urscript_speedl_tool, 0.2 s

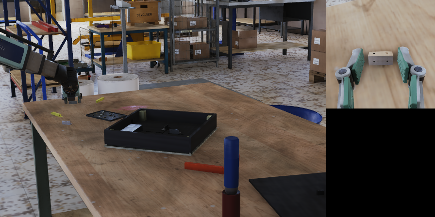R -427 563 2412, -10 61 79, 99 0 12, 49. Base. Camera 583, -1 25 97, 100 2 0

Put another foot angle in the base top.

speedl(in_tool([0.000, 0.000, 0.000, -0.01, -0.04, -0.01]), a=5)
rq_move(231)
set_base([0.000, 0.000, 0.00])
